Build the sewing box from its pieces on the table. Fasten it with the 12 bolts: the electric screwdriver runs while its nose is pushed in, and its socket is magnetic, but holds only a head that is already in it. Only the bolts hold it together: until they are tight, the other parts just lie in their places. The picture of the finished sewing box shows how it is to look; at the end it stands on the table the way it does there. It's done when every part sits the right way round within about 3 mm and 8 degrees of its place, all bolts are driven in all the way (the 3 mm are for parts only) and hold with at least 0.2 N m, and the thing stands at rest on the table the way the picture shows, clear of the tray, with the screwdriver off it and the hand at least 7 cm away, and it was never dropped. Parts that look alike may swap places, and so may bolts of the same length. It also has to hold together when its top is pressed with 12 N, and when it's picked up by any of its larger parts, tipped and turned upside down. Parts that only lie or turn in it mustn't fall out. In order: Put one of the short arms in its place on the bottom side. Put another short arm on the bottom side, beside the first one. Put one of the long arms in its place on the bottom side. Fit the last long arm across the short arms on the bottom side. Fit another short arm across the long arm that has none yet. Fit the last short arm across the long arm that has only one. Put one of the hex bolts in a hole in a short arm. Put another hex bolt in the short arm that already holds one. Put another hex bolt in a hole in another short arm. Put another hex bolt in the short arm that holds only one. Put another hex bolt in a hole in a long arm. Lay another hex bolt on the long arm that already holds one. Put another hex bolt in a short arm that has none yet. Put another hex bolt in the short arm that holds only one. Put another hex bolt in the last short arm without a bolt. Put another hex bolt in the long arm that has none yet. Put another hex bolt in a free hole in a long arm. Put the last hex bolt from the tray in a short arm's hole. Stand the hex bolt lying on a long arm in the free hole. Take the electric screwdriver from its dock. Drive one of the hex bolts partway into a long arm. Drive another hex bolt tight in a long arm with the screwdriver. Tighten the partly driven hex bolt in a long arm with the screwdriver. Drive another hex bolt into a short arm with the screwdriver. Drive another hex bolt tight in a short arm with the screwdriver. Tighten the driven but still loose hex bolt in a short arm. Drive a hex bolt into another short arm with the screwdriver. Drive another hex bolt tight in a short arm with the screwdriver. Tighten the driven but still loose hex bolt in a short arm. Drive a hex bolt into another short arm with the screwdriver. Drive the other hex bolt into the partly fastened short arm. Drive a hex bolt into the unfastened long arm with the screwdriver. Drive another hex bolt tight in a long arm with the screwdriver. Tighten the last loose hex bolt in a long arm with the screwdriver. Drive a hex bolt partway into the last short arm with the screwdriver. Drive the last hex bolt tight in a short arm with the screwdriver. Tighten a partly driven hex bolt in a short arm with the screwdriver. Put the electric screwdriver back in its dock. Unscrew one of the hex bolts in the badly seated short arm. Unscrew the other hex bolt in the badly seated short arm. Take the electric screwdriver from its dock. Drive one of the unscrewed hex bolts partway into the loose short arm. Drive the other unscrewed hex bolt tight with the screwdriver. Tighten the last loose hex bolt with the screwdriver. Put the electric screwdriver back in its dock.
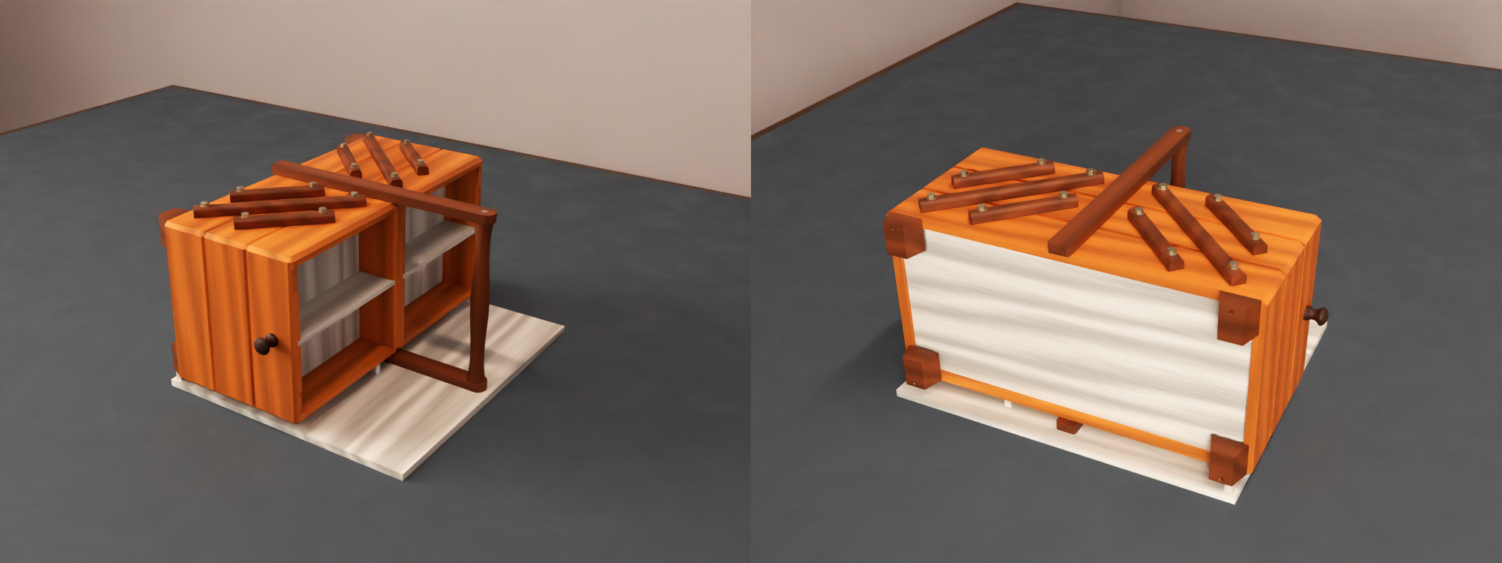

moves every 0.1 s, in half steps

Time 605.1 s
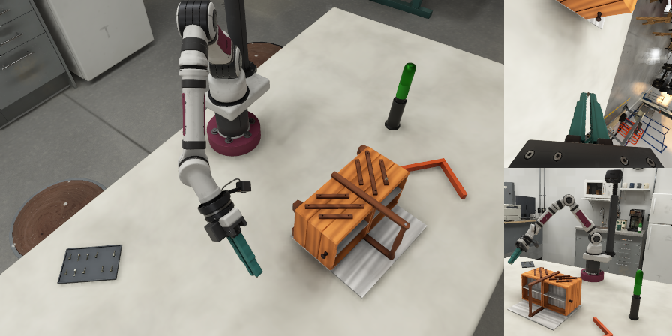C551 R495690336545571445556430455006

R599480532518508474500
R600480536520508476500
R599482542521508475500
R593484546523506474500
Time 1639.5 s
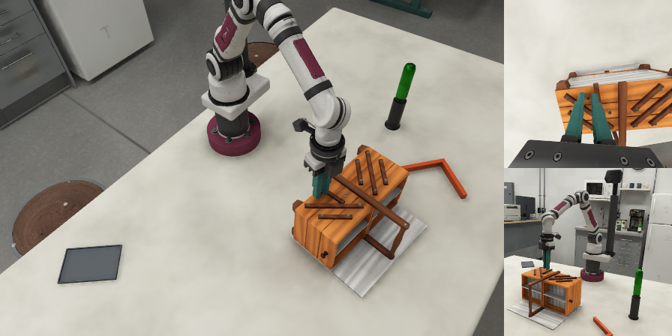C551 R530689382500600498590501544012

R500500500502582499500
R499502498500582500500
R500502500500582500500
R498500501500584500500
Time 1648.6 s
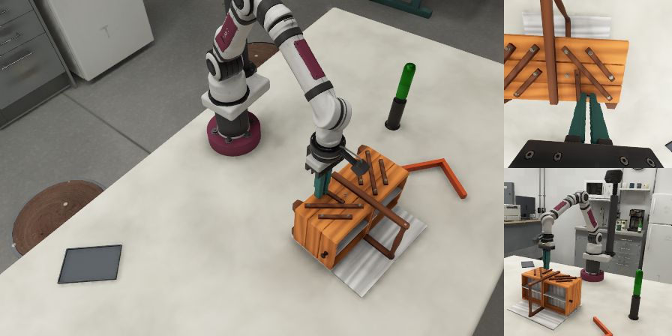C551 R530689381499600500427499431006

R500500500500422500500
R500500500500416500500
R500500500500416500500
R500500500500418500500
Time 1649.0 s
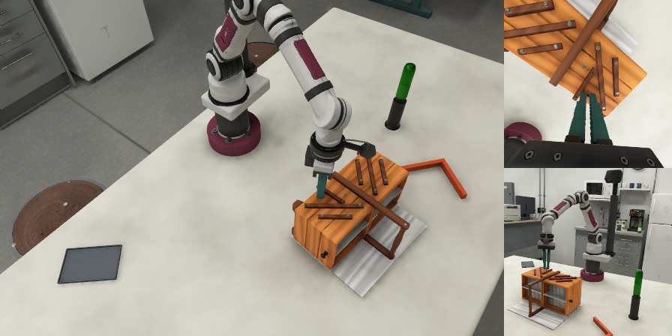C551 R531689381499600499481499402006

R499500498500416500500
R499500498500416500500
R499500498498418501500
R499500498498418501500
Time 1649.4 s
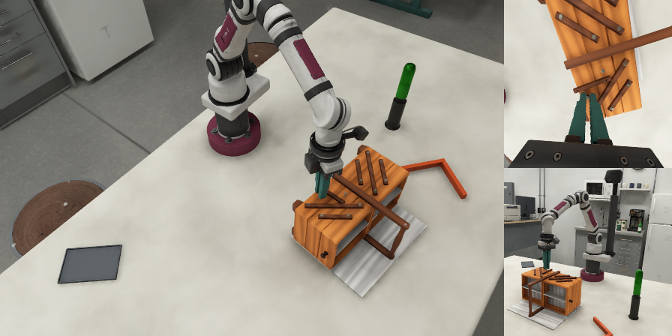C551 R531689382499600499541499409006

R499500498498418501500
R500500497500416500500
R500500497498416501500
R500500497498416501500
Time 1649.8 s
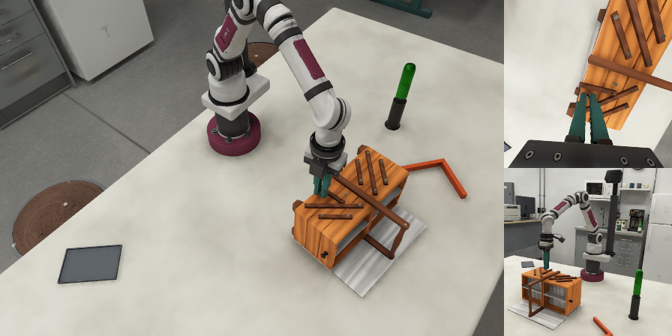C551 R531689382500600498587499450006

R502500499498416501500
R500500497500418500500
R500500497500418500500
R499500498497418500500
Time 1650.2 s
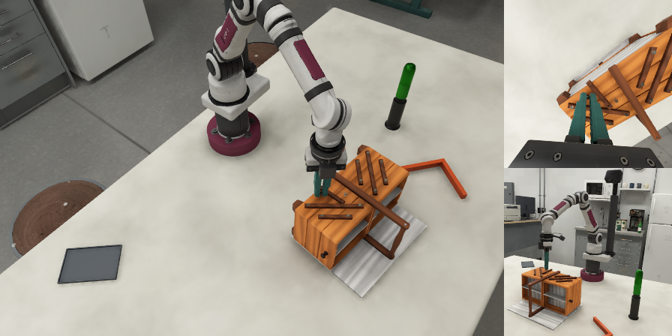C551 R530689382500600499600500509006

R499500498497416500500
R499500498498416501500
R499500498498416501500
R499500498498416501500
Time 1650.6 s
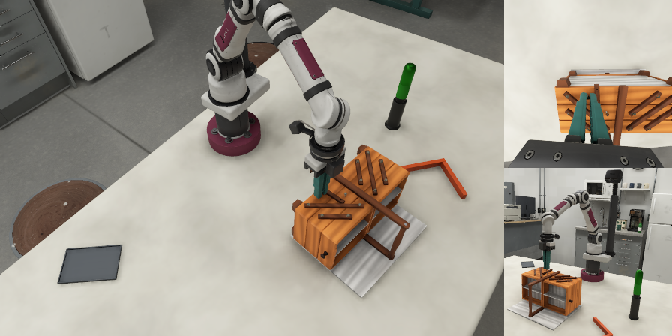C551 R530689382501600498575500566006

R502500499498418501500
R502500499498418501500
R502500499500416500500
R502500499500416500500
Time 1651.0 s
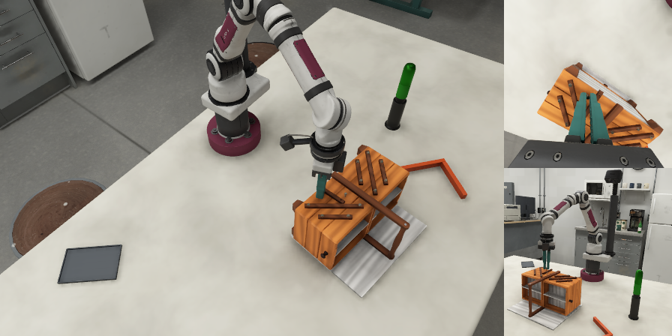C551 R530689382501600500523500597006

R502500499499418498500
R502500499499418498500
R502500499500416500500
R502500499500416500500
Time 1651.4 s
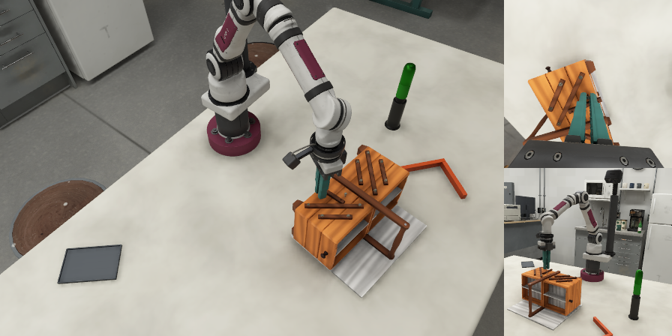C551 R530689382500600501462500592006

R500500500499416498500
R500500500499416498500
R500500500500418500500
R501500502500418500500
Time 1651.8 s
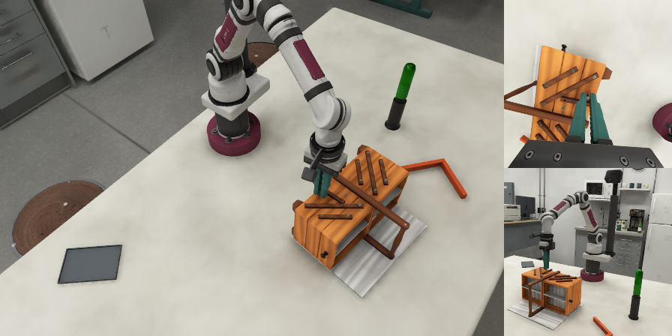C551 R530689381500600501415500553006

R501500502500418500500
R501500502500420500500
R501500502500448500500
R501500502502480499500
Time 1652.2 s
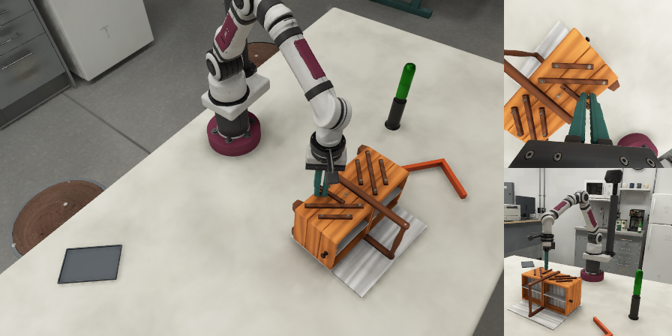C551 R530689381499600500401499511006

hold
hold
hold
hold
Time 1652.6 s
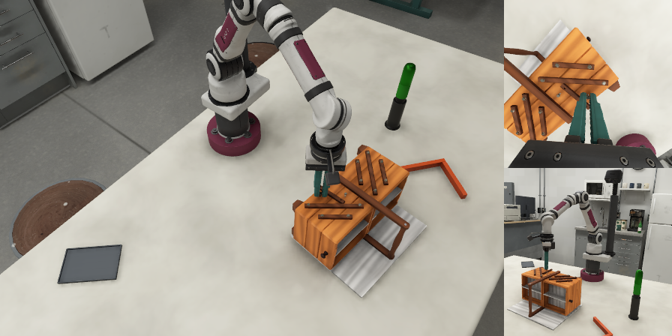C551 R530689381500600501400500509006

hold
hold
hold
hold
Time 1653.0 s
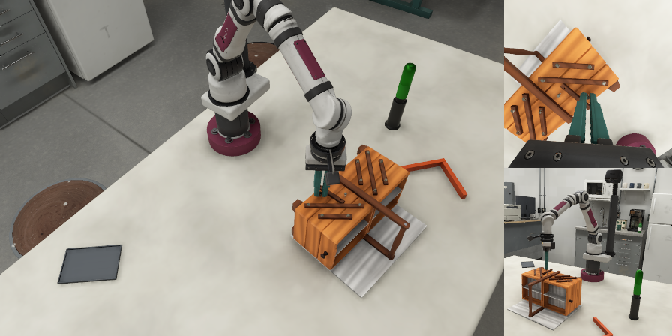C551 R530689381500600501400500509006

hold
hold
hold
hold
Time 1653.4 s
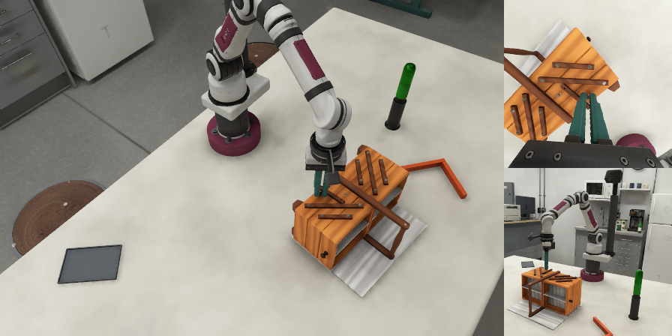C551 R530689381500600501400500509006

hold
hold
hold
hold
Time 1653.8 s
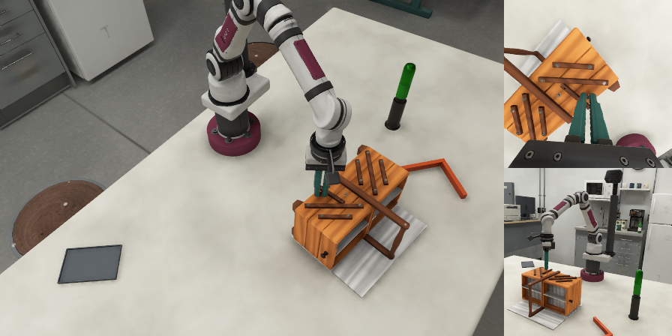C551 R530689381500600501400500509006

hold
hold
hold
hold
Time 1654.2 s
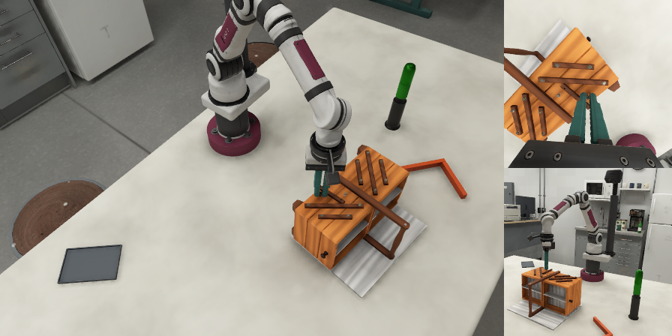C551 R530689381500600501400500509006

hold
hold
R501498502
R501496502
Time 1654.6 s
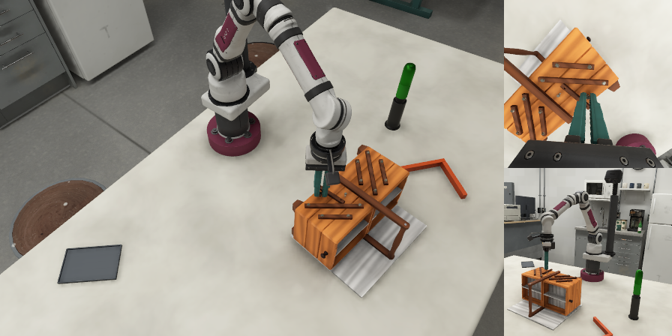C551 R530689381500600501400500509006

hold
hold
hold
hold
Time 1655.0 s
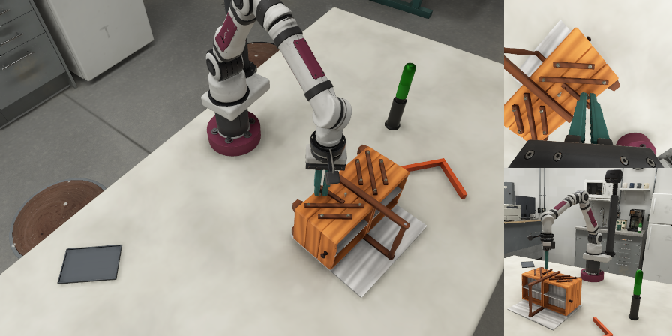C551 R530688381500600501400500509006

hold
hold
hold
hold
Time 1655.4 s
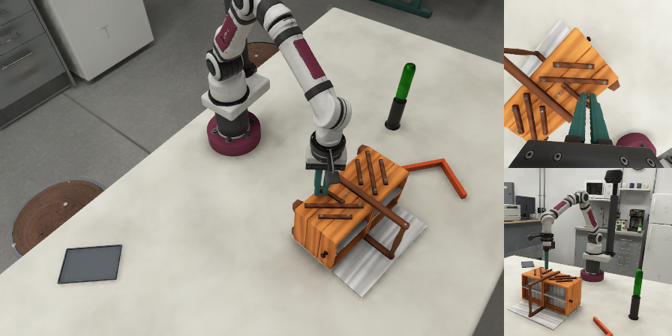C551 R530688381500600501400500509006

hold
hold
hold
hold
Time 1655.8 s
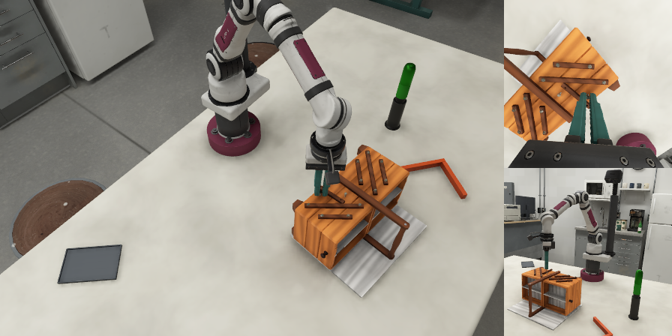C551 R530688381500600501400500509006

hold
hold
R500496500
R500492500
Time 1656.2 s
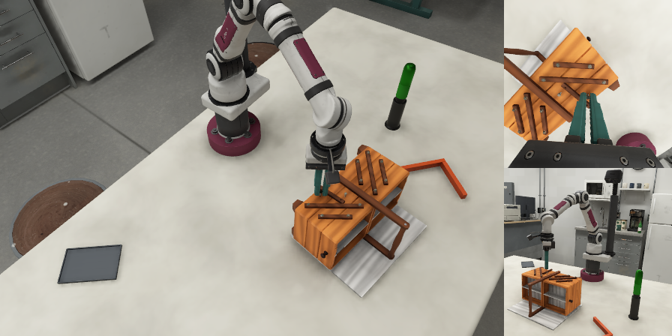C551 R530687381500600501400500509006

R500490500
R500488500
R499490498
R499492498
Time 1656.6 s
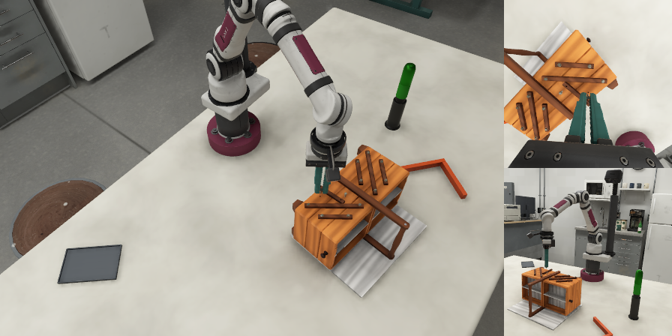C551 R530685381500600501400500509006

hold
hold
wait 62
R500500503
R497500507
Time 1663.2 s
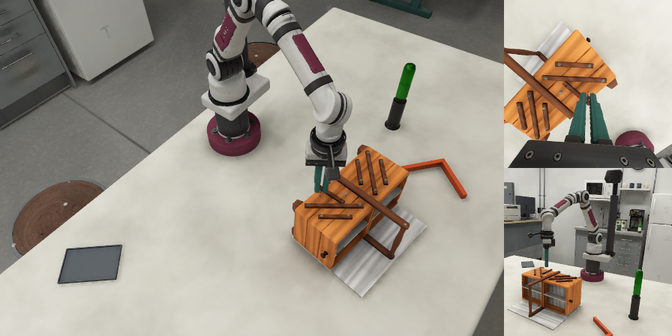C551 R530685382500600501400500509006

R497500512
R497500520
R496500522
R495500524
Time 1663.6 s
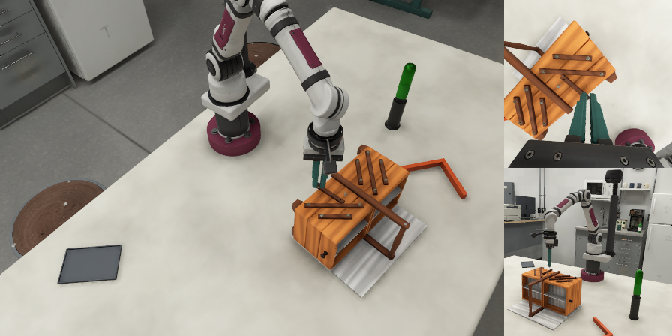C551 R529685385500600501400500509006

R495500524
R497500520
R497502512
R497502507
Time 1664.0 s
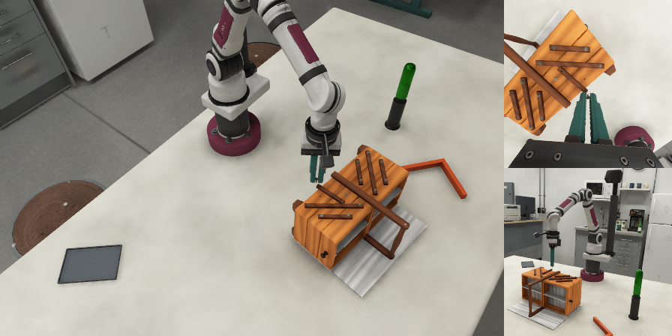C551 R528685389500600501400500509006

R500506503
R501508502498500501500
R500510500
R499508498
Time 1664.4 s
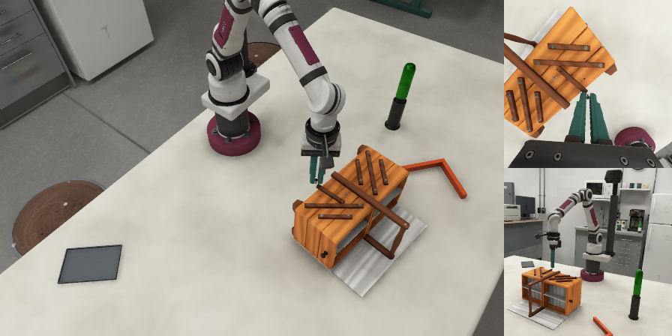C551 R528687389499600500400499509006

R499506498
R502502499
R503500498
R506500495
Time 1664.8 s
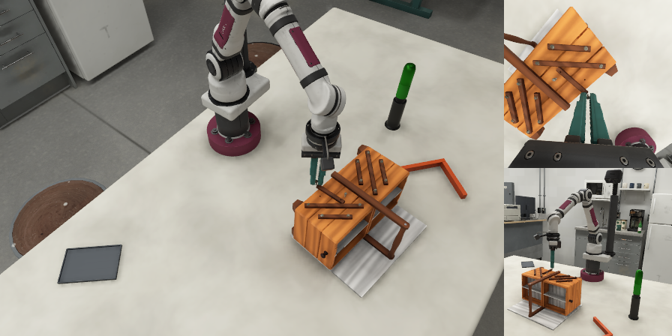C551 R528688389499600500400499509006

R505502494
R504502495
R505500496
R505500496
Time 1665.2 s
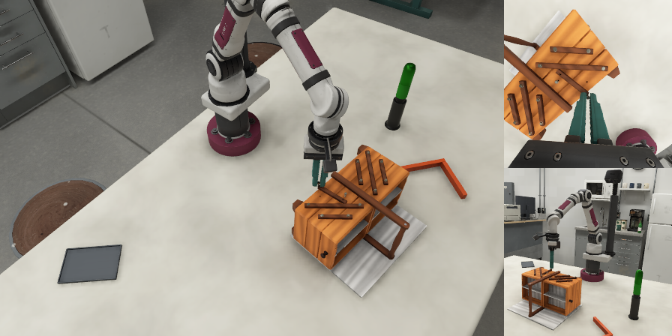C551 R529688388499600500400499509006

R503500498
R501498502
R500494503
R500492503
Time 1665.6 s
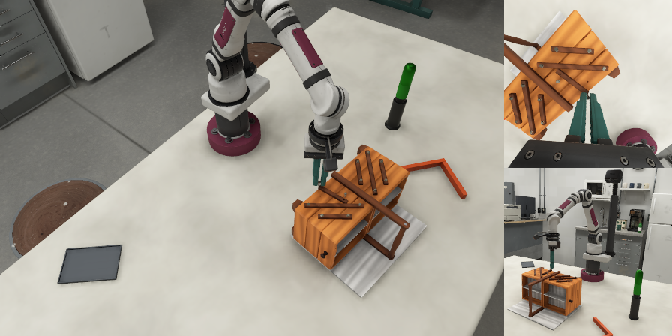C551 R530687388500600500400500509006

R500490500
R500490500
R500492500
R503496498
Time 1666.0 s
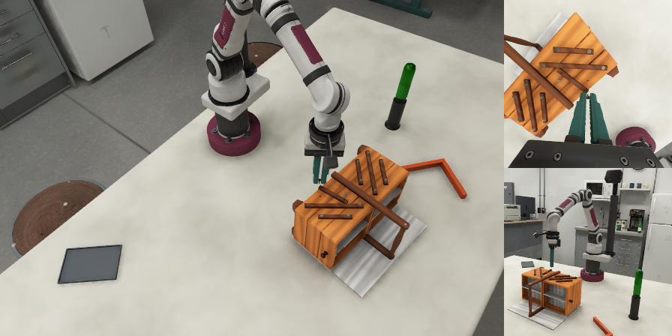C551 R530685388500600500400500509006

R505498494
R509498491
R509498491
R505498494
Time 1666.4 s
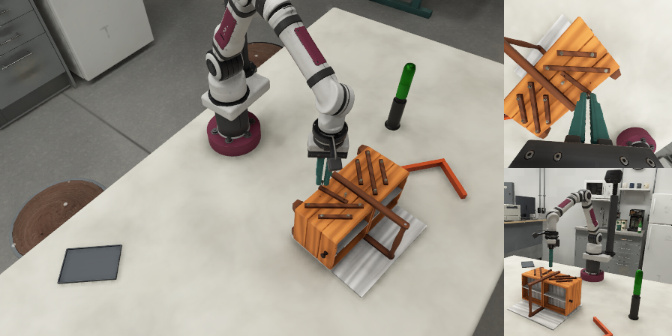C551 R531685387499600500400499509006

R505498496
hold
hold
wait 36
R499504498
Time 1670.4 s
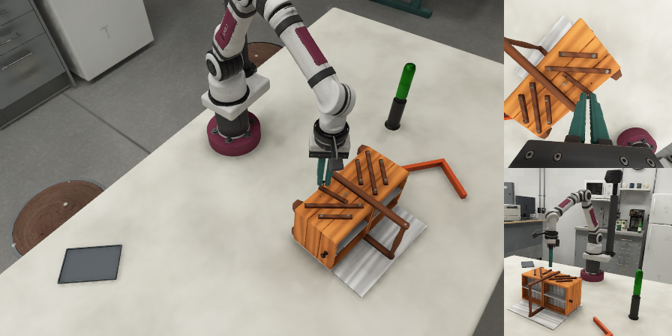C551 R532685386500600500400500509006

R499508498502500499500
R499508498
R500504500
hold
hold
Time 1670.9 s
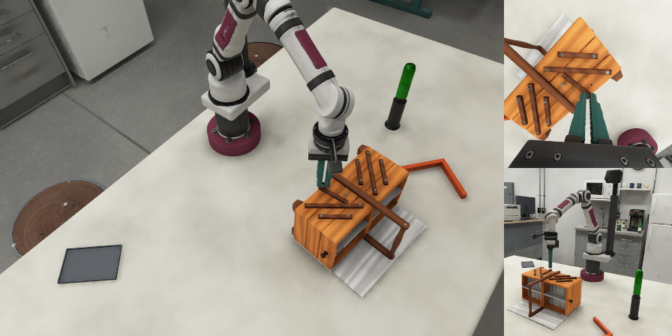C551 R532686386500600501400500509006

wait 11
R500502500
R500506500
R499508498
R499506496503500500500
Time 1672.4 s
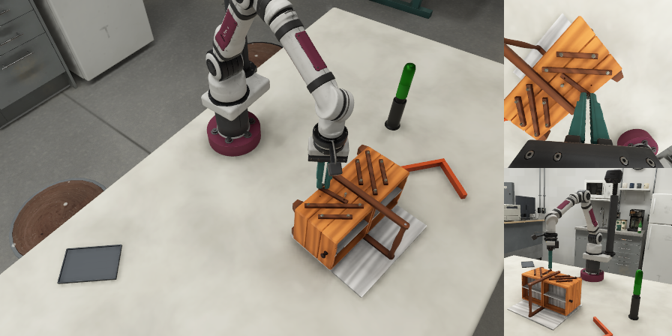C551 R532687386500600501400500509006

R498504494
R497502492501500502500
R497502492
R498500494
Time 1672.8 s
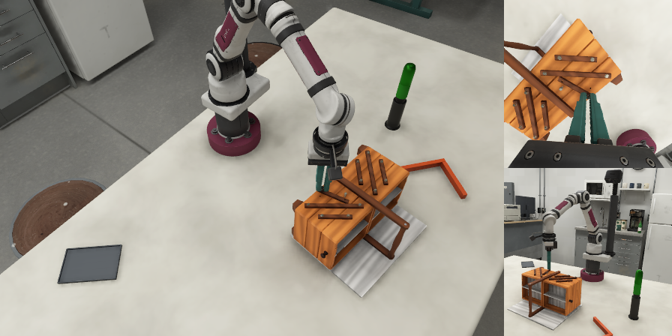C551 R531688384499600503400499509006

R498500494
R498500494
R496500495
R496500495
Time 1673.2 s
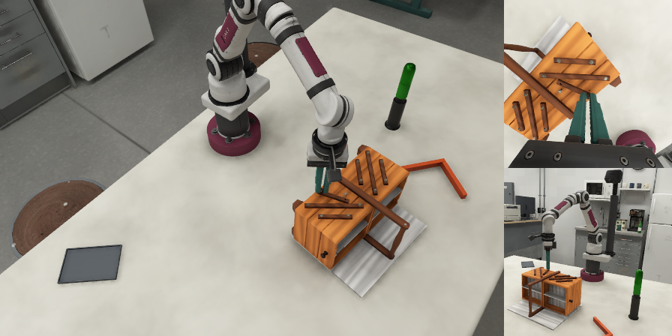C551 R530688383499600502400499509006

R498500494
R498502494
R497502492
R497500492
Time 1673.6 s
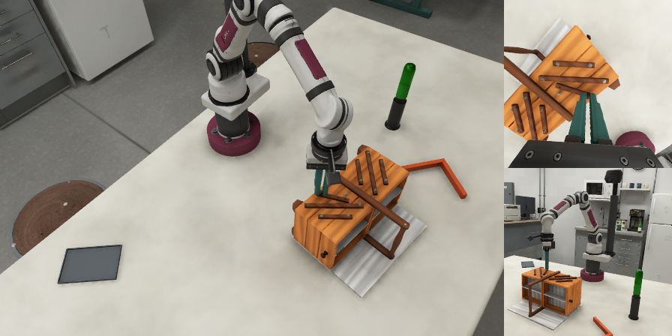C551 R530688382499600502400499509006

R497500492
R498502497
R500504500
hold
